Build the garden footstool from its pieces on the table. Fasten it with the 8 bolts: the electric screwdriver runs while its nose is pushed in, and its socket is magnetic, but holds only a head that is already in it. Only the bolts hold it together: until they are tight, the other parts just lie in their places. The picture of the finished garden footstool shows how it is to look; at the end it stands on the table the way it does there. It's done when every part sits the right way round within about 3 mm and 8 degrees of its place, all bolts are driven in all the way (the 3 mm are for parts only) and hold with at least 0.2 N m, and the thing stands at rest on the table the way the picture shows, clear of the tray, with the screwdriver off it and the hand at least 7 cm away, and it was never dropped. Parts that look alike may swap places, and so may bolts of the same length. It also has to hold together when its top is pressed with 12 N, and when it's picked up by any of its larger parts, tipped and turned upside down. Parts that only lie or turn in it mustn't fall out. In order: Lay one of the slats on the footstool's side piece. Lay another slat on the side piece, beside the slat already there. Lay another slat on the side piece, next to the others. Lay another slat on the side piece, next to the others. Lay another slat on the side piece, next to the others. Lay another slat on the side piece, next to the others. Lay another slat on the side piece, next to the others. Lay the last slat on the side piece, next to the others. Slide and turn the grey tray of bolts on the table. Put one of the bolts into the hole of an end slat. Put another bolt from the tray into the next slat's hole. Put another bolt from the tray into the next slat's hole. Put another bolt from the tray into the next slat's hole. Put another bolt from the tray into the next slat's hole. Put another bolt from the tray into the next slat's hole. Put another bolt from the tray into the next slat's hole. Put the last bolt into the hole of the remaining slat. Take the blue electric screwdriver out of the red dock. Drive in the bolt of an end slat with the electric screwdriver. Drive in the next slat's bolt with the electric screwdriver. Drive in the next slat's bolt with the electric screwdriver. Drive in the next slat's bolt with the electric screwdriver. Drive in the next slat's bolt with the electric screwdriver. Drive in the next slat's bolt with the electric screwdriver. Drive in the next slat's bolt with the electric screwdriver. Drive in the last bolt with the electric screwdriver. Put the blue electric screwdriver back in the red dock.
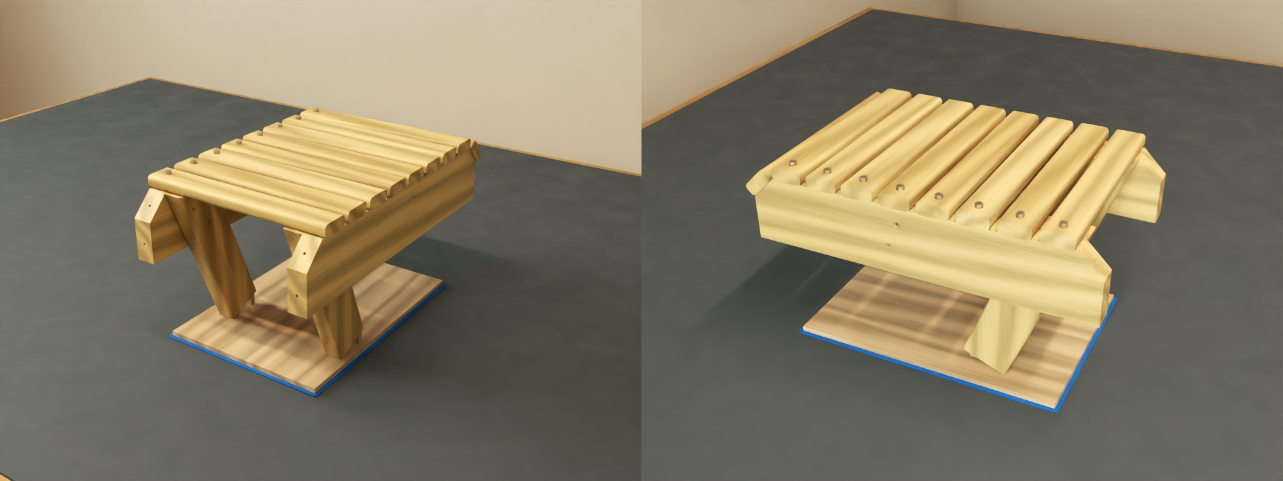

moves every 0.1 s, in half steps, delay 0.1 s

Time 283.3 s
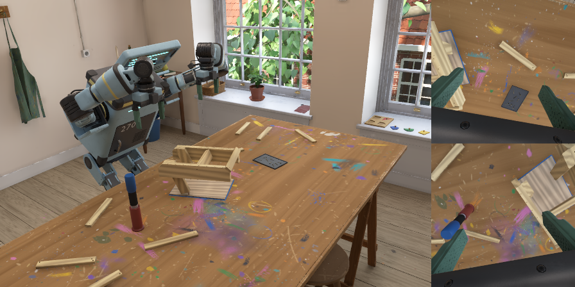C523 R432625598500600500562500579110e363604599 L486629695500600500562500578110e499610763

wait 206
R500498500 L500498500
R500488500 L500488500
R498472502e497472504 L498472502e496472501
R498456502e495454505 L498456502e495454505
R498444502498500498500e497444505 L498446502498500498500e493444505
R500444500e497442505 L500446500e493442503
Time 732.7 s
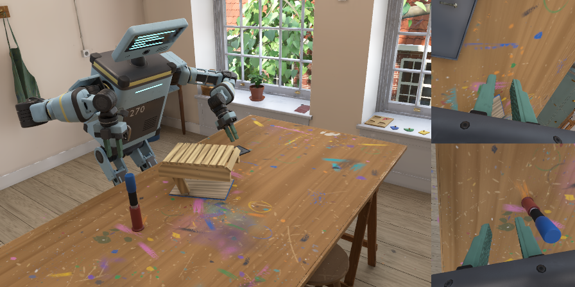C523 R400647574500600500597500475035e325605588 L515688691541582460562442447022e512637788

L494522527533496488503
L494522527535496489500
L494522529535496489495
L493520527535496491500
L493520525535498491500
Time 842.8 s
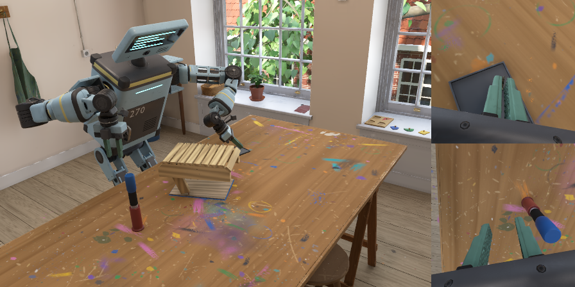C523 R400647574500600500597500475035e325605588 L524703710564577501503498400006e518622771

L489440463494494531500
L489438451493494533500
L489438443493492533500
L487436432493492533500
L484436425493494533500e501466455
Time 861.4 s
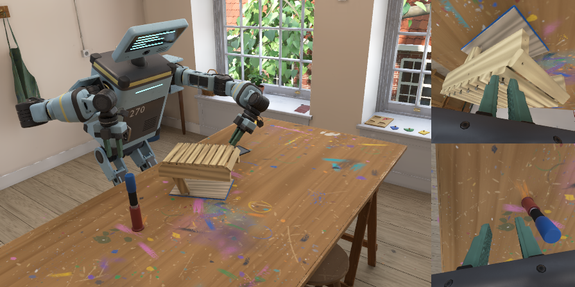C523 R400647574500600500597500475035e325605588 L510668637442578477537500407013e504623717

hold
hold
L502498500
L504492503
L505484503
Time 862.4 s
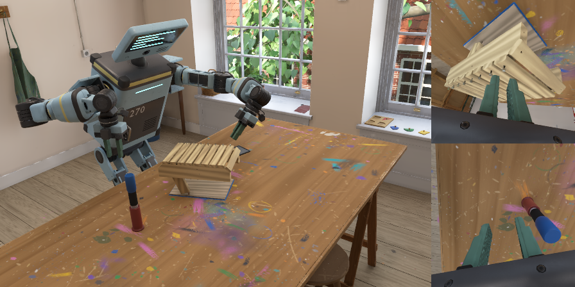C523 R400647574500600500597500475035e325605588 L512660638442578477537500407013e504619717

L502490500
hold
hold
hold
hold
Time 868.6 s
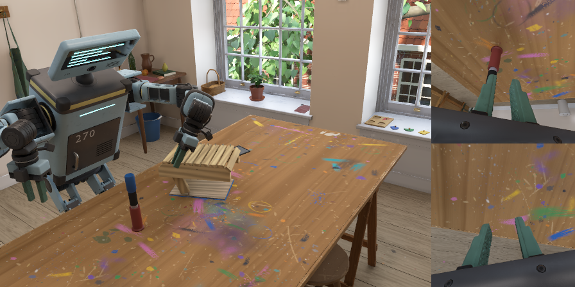C523 R358647501500600500597500475035e283605516 L451651561457589485529498404028e464612646

L419462486504508478508
L421462486505510476500
L419468486507510475509
L420472484507510473500
L427486485507510473507e449458457
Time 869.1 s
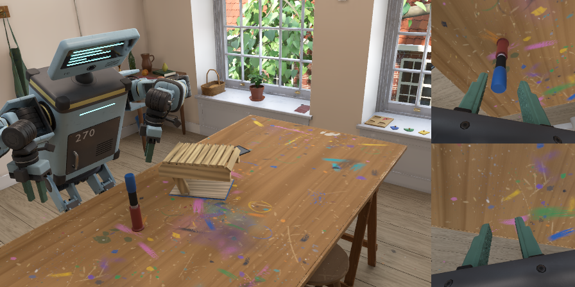C523 R358647501500600500597500475035e283604516 L428642557478597493520498402045e455599636

Re500506500 L441504490507510473500
L457518491507510475500e458482465
L474534497506508481500
L487518495501506486500
L494528501504504493500
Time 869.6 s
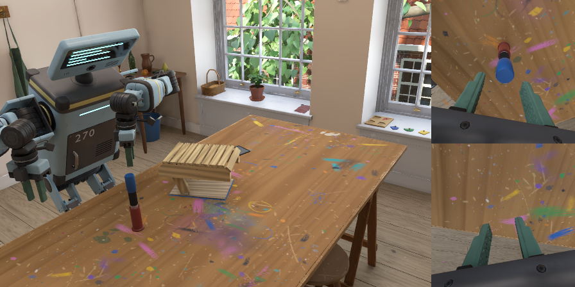C523 R358647501500600500597500475035e283604516 L417647555499600500512500401052e445595628

L498514500501502496505
L500506500
hold
L500500500500500500497
hold
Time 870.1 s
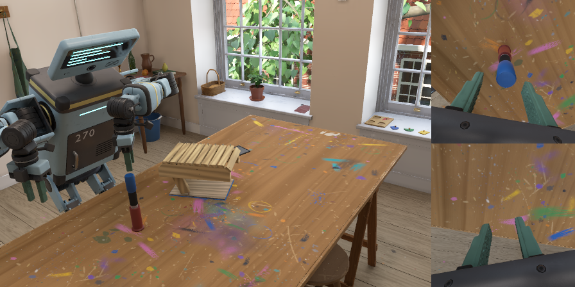C523 R358647501500600500597500475035e283604516 L417648555500600500511500401054e445596628

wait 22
L500502500
L498506498
L497512495500500500503
L495520493
L493528493500500500495
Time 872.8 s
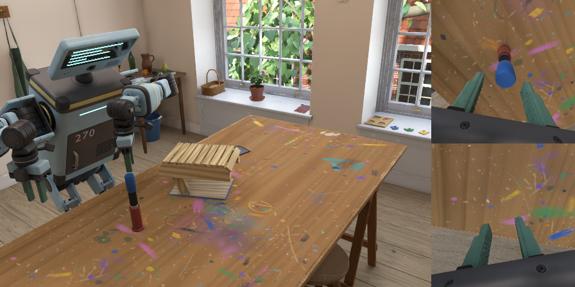C523 R358647501500600500597500475035e283604516 L417651554500600500511500401057e444597627

L493536493
L495544495e495518493
Re500506498 L498550498
L500554498500500500497e503524496
L500558500
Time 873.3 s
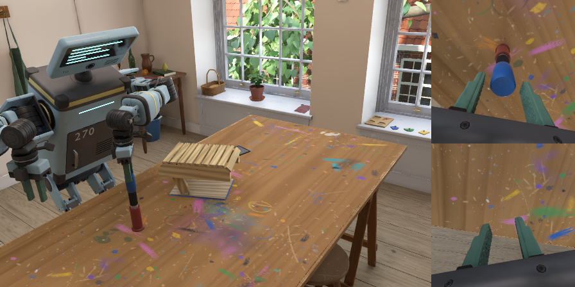C523 R358647501500600500597500475035e283606516 L416664553500600500511500401049e444604625

L500538498
L500536500
L500528500500500500497
L500518500500500500507
L500508500
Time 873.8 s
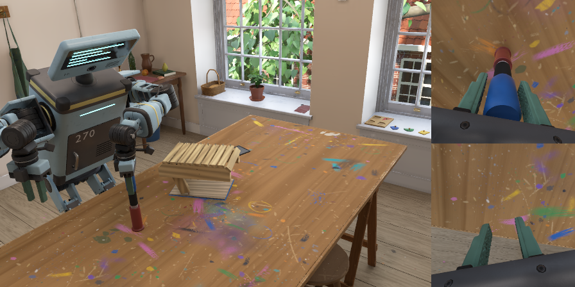C523 R358647501500600500597500475035e283606516 L416672553500600500511500401046e444609624

L500502500
L500500500500500500460
L500500500500500500460
L500500500500500500460
L500500500500500500490
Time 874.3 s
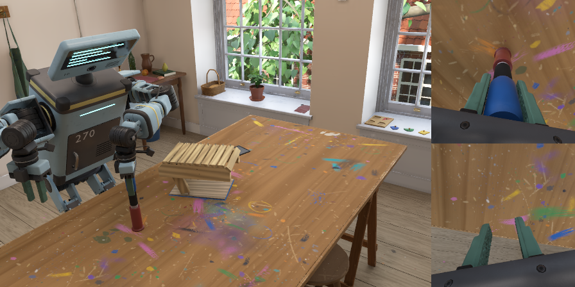C523 R358647501500600500597500475035e283606516 L416673553500600500511500401036e444609624

L500500500500500500490
L500500500500500500490
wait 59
L498494500
L498488500
L498476500
L500464502
L500456502e499472504
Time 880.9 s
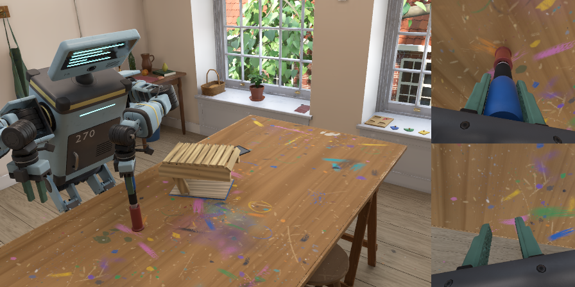C523 R358647501500600500597500475035e283606516 L416668553500600500511500401036e444607625

L500454500
L500454500
L500456500
L500454500
L498454500
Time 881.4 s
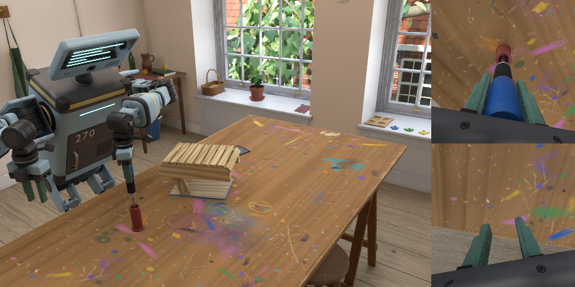C523 R358647501500600500597500475035e283605516 L416657553500600500511500401036e443600625

L500452500
L502452498e493470503
L502454498
L500458498
L500468500
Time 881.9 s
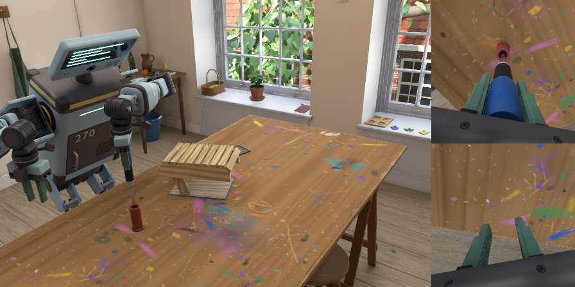C523 R358647501500600500597500475035e283605516 L416645553500600500511500401036e441594626

L498478500
hold
L500496500
hold
hold
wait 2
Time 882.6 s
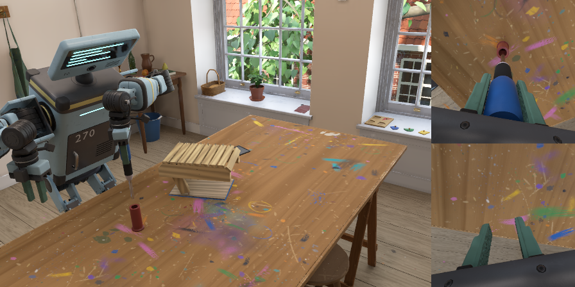C523 R358647501500600500597500475035e283605516 L416641553500600500511500401036e441593626

hold
B499503500
B496510500
B492518500
B489524500
B488528500
B488530500
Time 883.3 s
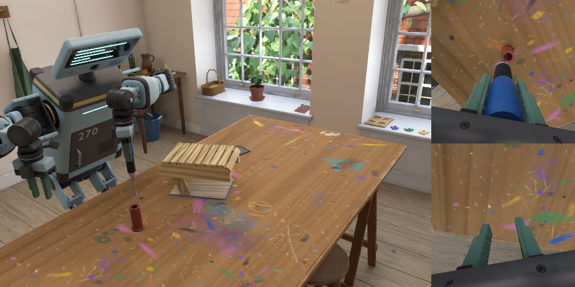C523 R360647510500600500597500475035e286605526 L418641562500600500511500401036e444593636

B488528500
B490524501
B493517501
B496509500
hold
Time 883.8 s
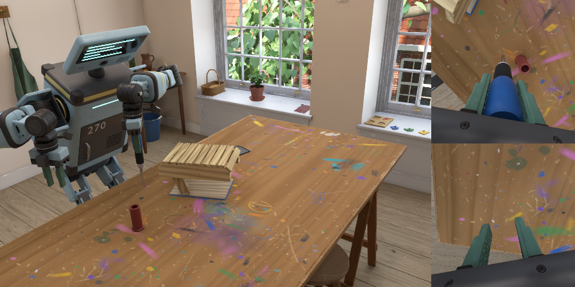C523 R365646524500600500597500475035e290605538 L422641576500600500511500401036e447593648

hold
hold
hold
hold
hold
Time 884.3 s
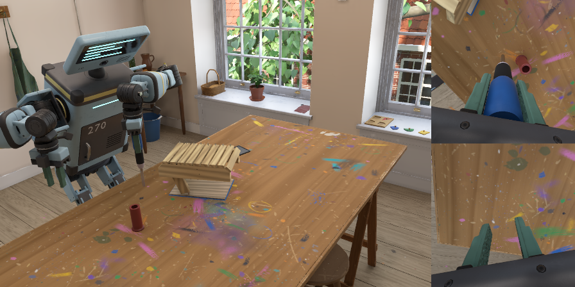C523 R365647524500600500597500475035e290605538 L422641575500600500511500401036e447593648

hold
hold
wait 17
R505500503 L504496503
R516502509502502498500 L512490511
R533504519505506497503 L527482520500500498500
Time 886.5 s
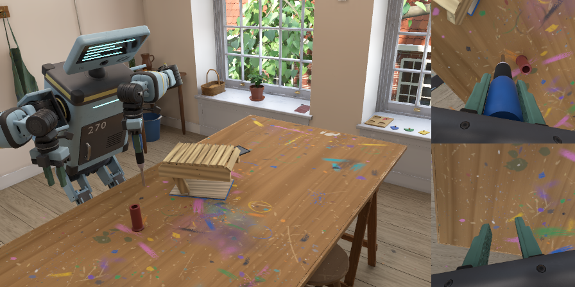C523 R366647524501600501597500475035e291605538 L423641576500600500511500401036e448592649

R553504531507508493500 L541472531
R573504543510510492497 L555462540501500496500
R585506552512512490500 L568454548501500496500e541472551
R593506555514512491496 L573452553501500496500
R595508554514512491500 L574452556
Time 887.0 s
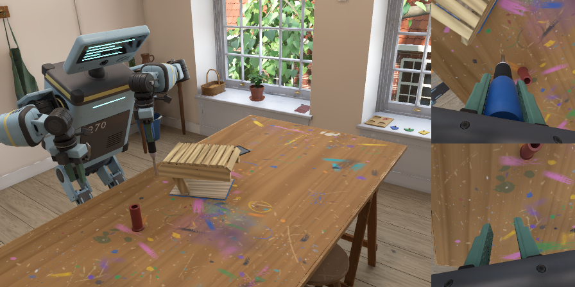C523 R384648535507599509594496466029e305601534 L437632586503600501511500401036e459587661

R597508554512512490500 L576456556502500498500e535482558
R600502553513512488500e574488497 L576454556
R599500555513512488495 L576456558501500496500
R600494553513512488500 L574454558
R597498554512512490497 L574462558502498498500e522486553
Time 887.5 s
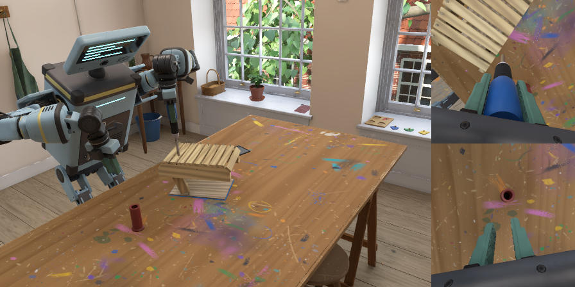C523 R411649550518596519589493455024e327599533 L458620602506600501511501401036e468583677

R595496554512512490500 L575462554e512472553
R595496554512512490500 L577464552
R591498553510512490500 L577468552e511490545
R593498553511512488495 L581472555
R594500552513512488500e571504524 L580478557500500500500
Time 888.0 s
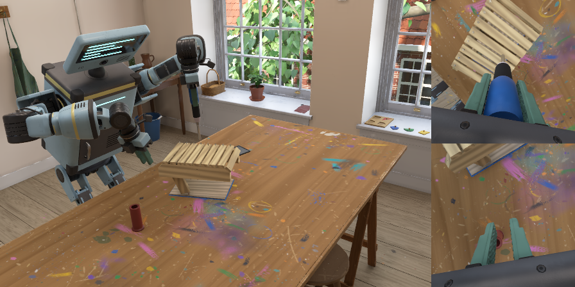C523 R440649566530591528582491443016e348599537 L482610619506600502512502401036e472579691

R596502552512512490497 L582488559500500502500
R596502552512512490500 L578500559499500504500
R595508554515512489497 L571522553499500504500
R597502554515514487500 L558534544497500504500
R595506554515516487500 L542548533499500504500
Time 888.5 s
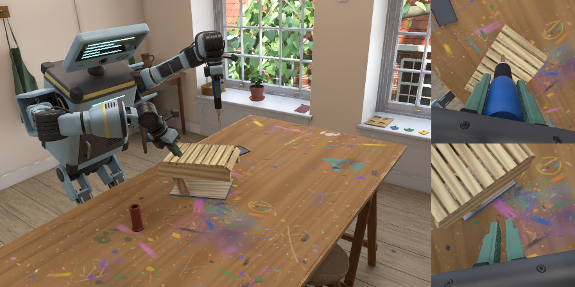C523 R464649580540585535575492434009e368603547 L501612633503600501512501401036e477583702

R596512552515516487500e564520546 L526552522499500504500
R594516548515516485491 L514546511e508520520
R589522544518520483500 L505530503498500502500
R578526538520520484500 L500510498
R563548531519520486500
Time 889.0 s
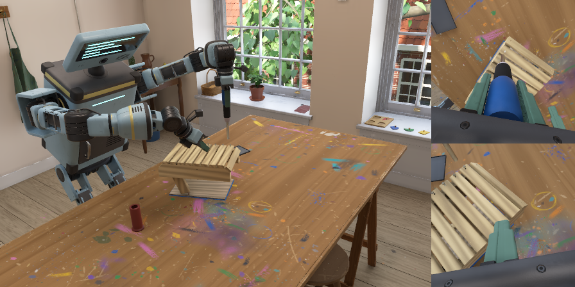C523 R490653594557572540562495422000e383612560 L506623637500600500512500401036e479589706

R549544520517518485500
R530542512513514488500
R515532505508510491500e503532496
R506522501 Le498498500
R500514498500502498500
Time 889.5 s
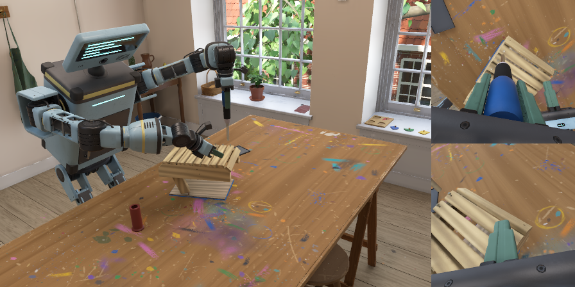C523 R499666599568561541551501414000e386622563 L506625637500600500512501401036e479590706

hold
hold
hold
R500500500
hold
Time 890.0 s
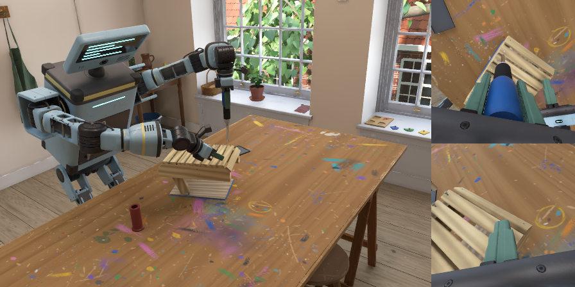C523 R499666598569561540551500414000e386622563 L506624637500600500512500401036e479589706

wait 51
R500502500
R500504500
R500506500
hold
R498504500
R498506500
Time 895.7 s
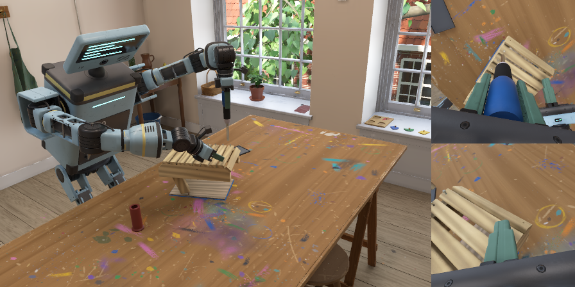C523 R499667598569561540551500414000e386623563 L506624637500600500512500401036e479589706

R500506500
R500504500
R500504502
hold
hold
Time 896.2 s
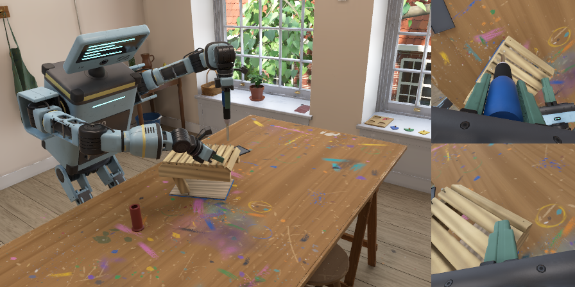C523 R499668598569561540551500414000e386624564 L506624637500600500512500401036e479589706

hold
hold
Re496520497
hold
hold
hold
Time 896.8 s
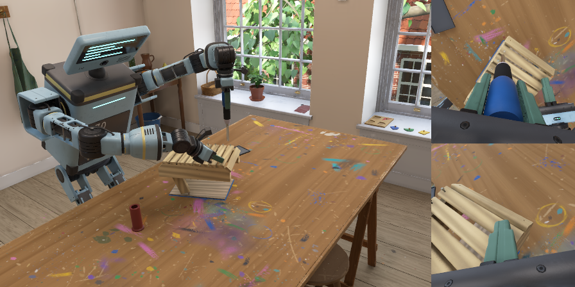C523 R499668598569560540551500414000e386626563 L506624637500600500512500401036e479589706

R500504500
R500506500
hold
R498504500
R498506500
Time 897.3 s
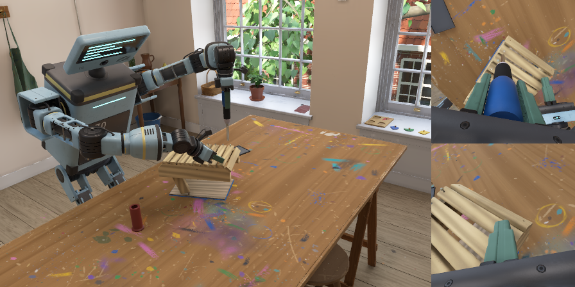C523 R499668598569560540551500414000e386626563 L506624637500600500512500401036e479589706

hold
hold
L500498500
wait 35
L502502500
L506504499
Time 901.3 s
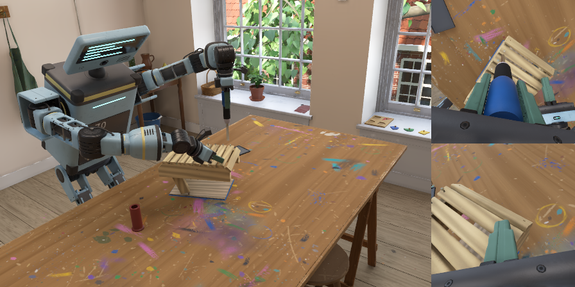C523 R499668598569560540551500414000e386627563 L506624637500600500512500401036e479589706

L509506498
L507508497
L506508499
L506506499
L504506499
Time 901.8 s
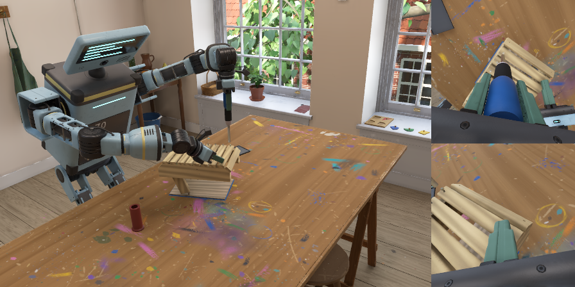C523 R499668598569560540551500414000e386627563 L508626636500600500512500401036e479591705

L502506498
L502506500
L500508500
L500508500
L500506500
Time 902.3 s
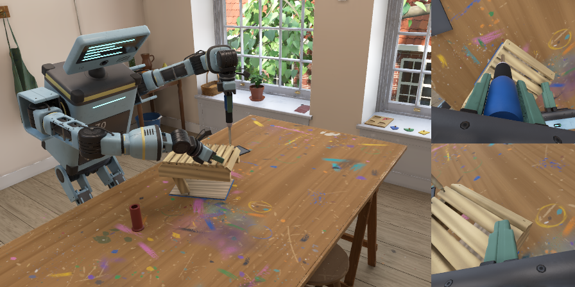C523 R499668598569560540551500414000e386627563 L509629636500600500512500401036e480592706

L500504502
L500506500
L500506500
hold
hold
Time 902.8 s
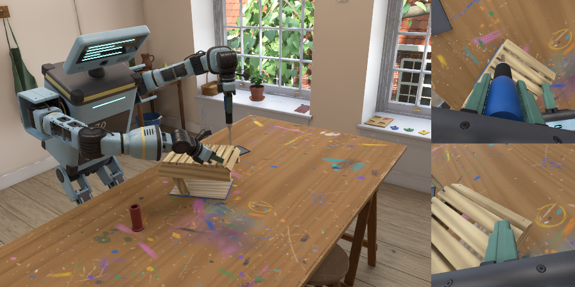C523 R499668598569560540551500414000e386627563 L508629636500600500512500401036e480592706

L502506500
hold
L502508498
hold
L500508498
hold
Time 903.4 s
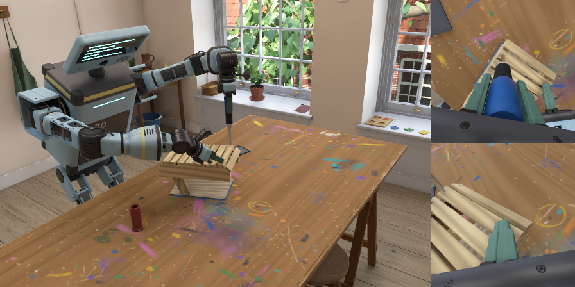C523 R499668598569560540551500414000e386627563 L508629636500600500512500401036e480592706

L502510500
hold
hold
L500510500
hold
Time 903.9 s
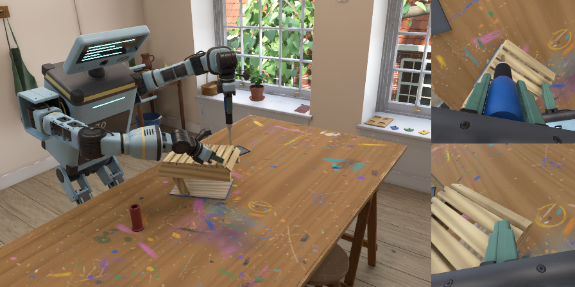C523 R499668598569560540551500414000e386627563 L508630637499600500512500401036e480592706

hold
hold
hold
L504510501
hold
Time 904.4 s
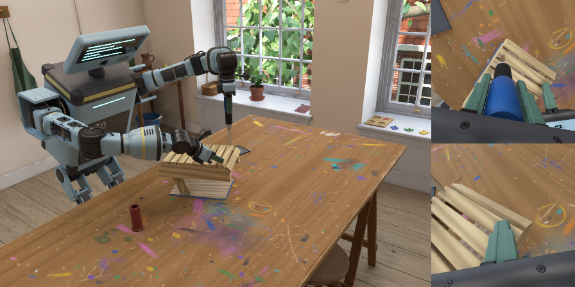C523 R499668598569560540551500414000e386627563 L508630637499600500512500401036e480593706

hold
L500510498
hold
hold
hold
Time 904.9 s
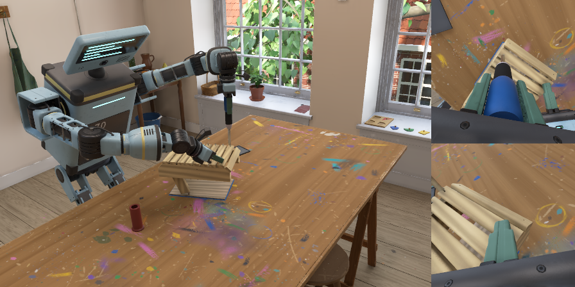C523 R499668599569560540551500414000e386627563 L509630637500600501512501401036e480592706

L501512494
Le499500504
hold
hold
hold
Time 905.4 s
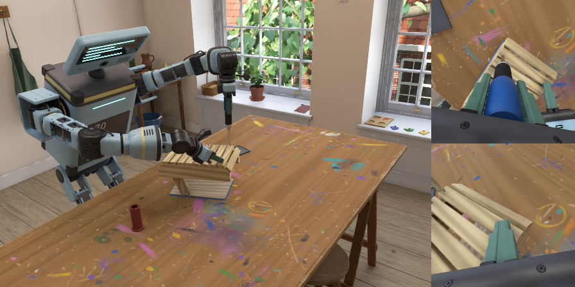C523 R499668598569560540551500414000e386627563 L508630637499600501512501401036e479592705

hold
hold
L502512502
hold
hold
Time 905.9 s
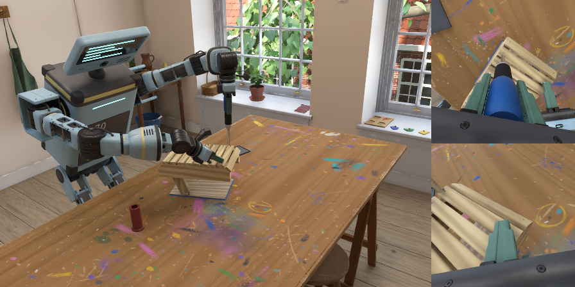C523 R499668598569560540550500414000e386627563 L508631637498600501512501401036e480593706

L507504497
hold
hold
hold
hold
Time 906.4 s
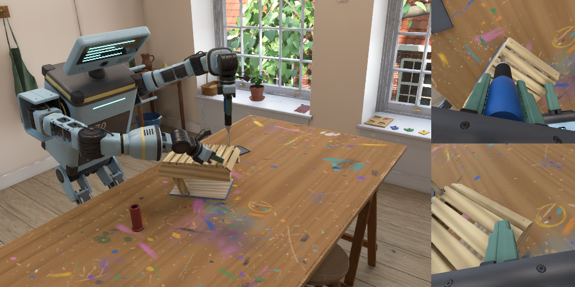C523 R499668598569560540550500414000e386627563 L508631637498600501512501401036e480592706

hold
L507506497
hold
hold
hold
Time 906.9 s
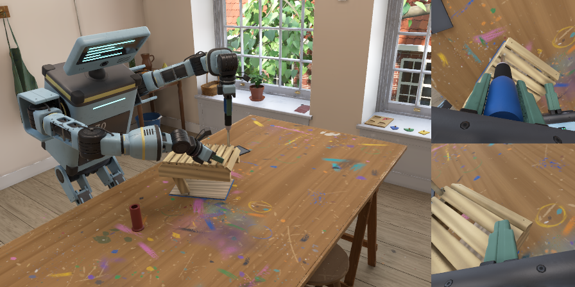C523 R499668598569560540550500414000e386627563 L508632637498600501512501401036e480593706

hold
L509506498
hold
hold
L507506497
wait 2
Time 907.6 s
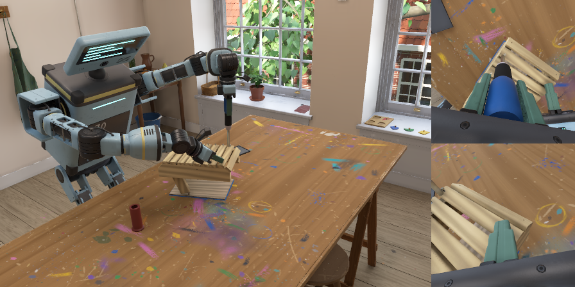C523 R499668598569560540551500414000e386627563 L508632637498600501512501401036e480593706

hold
L507508497
hold
hold
hold
hold
